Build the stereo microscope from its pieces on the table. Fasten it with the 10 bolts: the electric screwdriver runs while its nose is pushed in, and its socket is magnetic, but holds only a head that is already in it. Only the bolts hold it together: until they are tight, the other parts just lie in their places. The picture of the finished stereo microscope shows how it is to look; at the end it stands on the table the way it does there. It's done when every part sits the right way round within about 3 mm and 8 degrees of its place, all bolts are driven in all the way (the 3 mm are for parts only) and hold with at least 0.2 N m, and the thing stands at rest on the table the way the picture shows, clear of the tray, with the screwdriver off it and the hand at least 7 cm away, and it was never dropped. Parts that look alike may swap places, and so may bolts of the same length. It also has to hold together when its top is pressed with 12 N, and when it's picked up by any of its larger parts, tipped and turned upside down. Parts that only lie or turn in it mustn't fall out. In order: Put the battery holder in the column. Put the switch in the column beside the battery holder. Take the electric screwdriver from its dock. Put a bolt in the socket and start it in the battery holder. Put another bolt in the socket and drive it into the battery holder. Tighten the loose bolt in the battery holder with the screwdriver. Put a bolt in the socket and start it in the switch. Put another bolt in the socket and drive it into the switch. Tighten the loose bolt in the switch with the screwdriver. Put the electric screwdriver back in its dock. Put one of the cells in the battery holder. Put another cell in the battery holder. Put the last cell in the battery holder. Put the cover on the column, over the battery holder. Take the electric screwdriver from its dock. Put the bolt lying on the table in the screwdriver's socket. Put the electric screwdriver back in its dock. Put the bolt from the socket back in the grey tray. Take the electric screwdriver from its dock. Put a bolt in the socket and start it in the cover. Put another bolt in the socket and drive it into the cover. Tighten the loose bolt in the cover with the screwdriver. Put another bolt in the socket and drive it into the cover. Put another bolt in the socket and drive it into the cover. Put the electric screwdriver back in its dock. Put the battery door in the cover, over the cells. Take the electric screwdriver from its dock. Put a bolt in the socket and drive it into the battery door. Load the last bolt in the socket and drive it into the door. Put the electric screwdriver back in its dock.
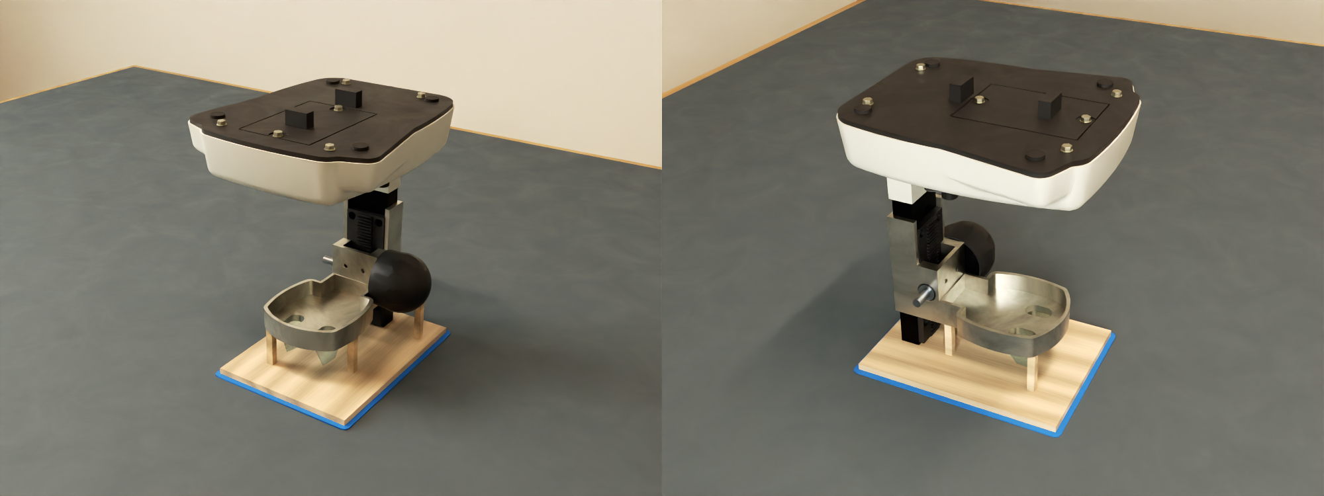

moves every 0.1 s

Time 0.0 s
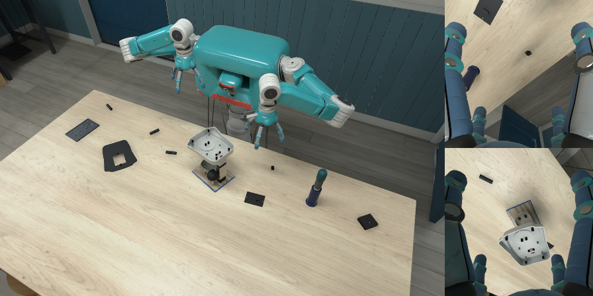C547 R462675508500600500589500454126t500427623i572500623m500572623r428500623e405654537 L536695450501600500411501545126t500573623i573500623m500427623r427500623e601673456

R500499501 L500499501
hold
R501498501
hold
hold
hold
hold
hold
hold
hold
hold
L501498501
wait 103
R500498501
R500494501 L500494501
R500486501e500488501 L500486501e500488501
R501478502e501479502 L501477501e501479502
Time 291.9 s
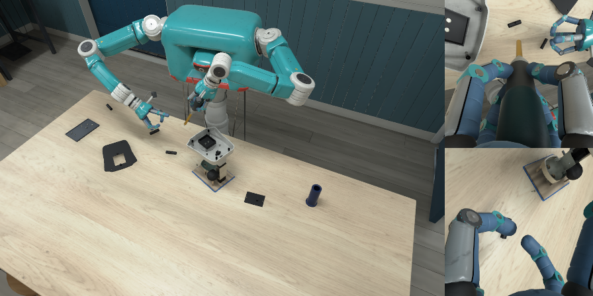C547 R424728501571566477454519413012t500487611i596500609m500513612r406500610e345675569 L473682478457590512414464465022t500520622i517500622m500484623r482500623e565658470

R454509517535530499500 L522475462481537486500t502477487m509532477
R454510518534532500500e491474520 L524484459482541485500t502477486m509532476
R451510516532534500500 L525490458484543484500t502477487m509532477
R449510515531534501500 L524494459487542484500t502477487m509532477e489475501
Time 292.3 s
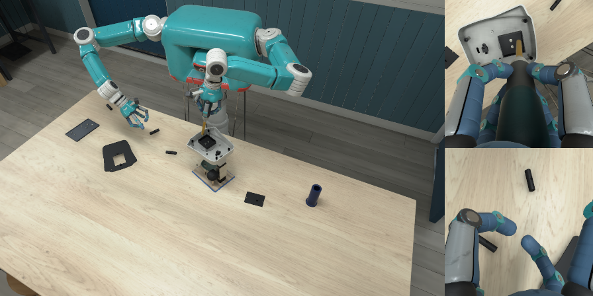C547 R403733508561577480423552464012t500487611i596500609m500513612r406500610e341665578 L484676460485599507406484529022t500520622i517500622m500484623r482500623e561648469

R450512517530535501500 L520499464492537485500t502477487m509532477e491471502
R452513518528536501500 L516505471495529488500t502477487m509532477
R452513517527537502500 L509514485497516494500t502477487m509532477e497498500
R453513517526538503500 L503520497498506498500t502477487m509532477
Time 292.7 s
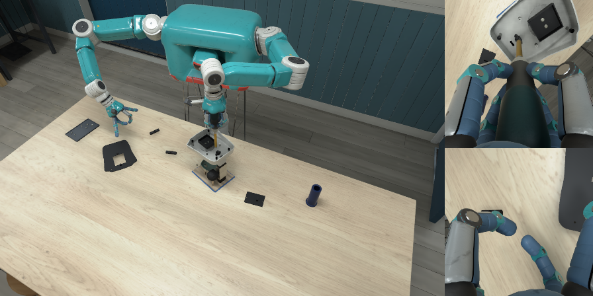C547 R381740515549586485420551531012t500487611i596500609m500513612r406500610e340658584 L490681450501600503420499560022t500520622i517500622m500484623r482500623e558641470

R454509517524539503500 L500515501t502477487m509532477
R453508518523541504500 L499509502t502477487m509532477
R453509517521541504500 L500503502t502477487m509532477
R453511516519541505500 L500499501t502477487m509532477
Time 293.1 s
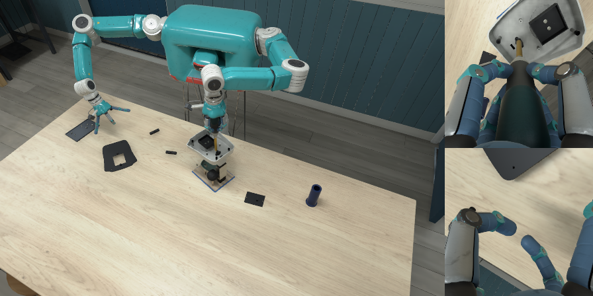C547 R360744522536593488455528585012t500487611i596500609m500513612r406500610e340654588 L490685450501600502421499561022t500520622i517500622m500484623r482500623e558644470

R452512516518542505500 Lt502477487m509532477
R451511515517544506500 Lt502477487m509532477
R453510515515544506500 Lt502477487m509532477
R455510516513543507500 Lt502477487m509532477
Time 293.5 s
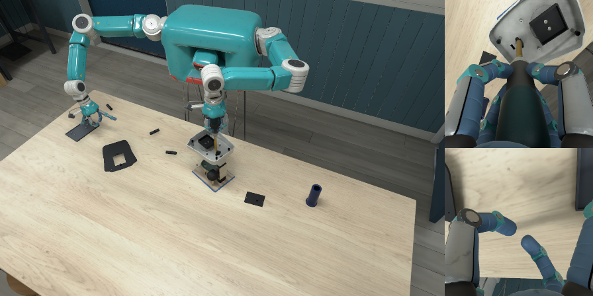C547 R339750529521597493517503599012t500487611i596500609m500513612r406500610e340654589 L490685450501600502421499561022t500520622i517500622m500484623r482500623e558644470

R456510518511544507500e500499497 Lt502477487m509532477
R455511519510545508500 Lt502477487m509532477
R454512518508544508500 Lt502477487m509532477
R457513516506541508500 Lt502477487m509532477
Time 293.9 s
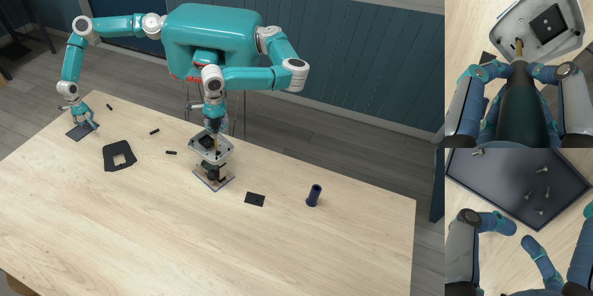C547 R319756536507600498574496568012t500487611i596500609m500513612r406500610e340655588 L490685450501600502421499561022t500520622i517500622m500484623r482500623e558643470

R463510512504534507500 Lt502477487m509532477
R474507507503523505500 Lt502477487m509532477
R488502504502511503500 L501497501t502477487m509532477
Lt502477487i469501478m509532477
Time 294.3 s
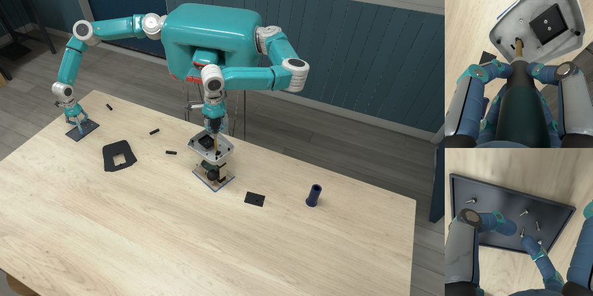C547 R309759539501600500590499544012t500487611i596500609m500513612r406500610e340659585 L490685450501600502421499561022t500520622i517500622m500484623r482500623e558643470

Lt502477487i469501478m509532477
R500498501 Lt502477487i469501478m509532477
Lt502477487i469501478m509532477
Lt502477487i469501478m509532477
Lt502477486i469501478m509532476r528501481
Lt502477486i469501478m509532476r528501481
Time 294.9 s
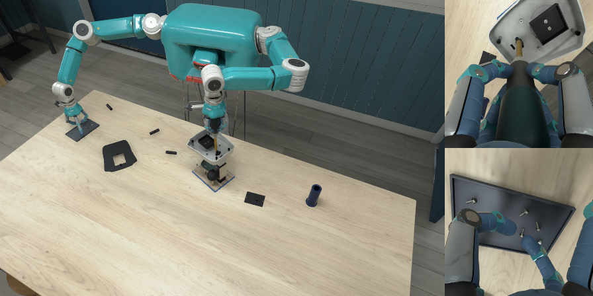C547 R309759539500600501590500544012t500487611i596500609m500513612r406500610e340659585 L490685450501600502421499561022t500520622i517500622m500484623r482500623e558643470

Lt502477486i469501478m509532476r528501481
Lt502477486i469501478m509532476r528501481
Lt502477487m509532477
Lt502477487m509532477
Lt502477486i469501478m509532476r528501481
Lt502477486i469501478m509532476r528501481
Lt502477486i469501478m509532476r528501481
Lt502477487m509532477
Lt502477487m509532477
